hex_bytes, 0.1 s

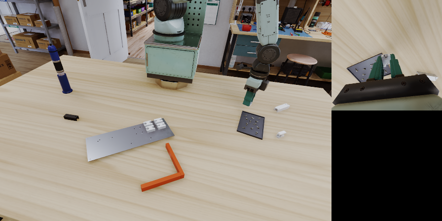R 383 433 642, 0 100 0, 66 0 75, 22. Camera 1247, 2 61 79, 100 -3 0

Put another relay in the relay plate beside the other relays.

85C6DE7F58157EE742E5B
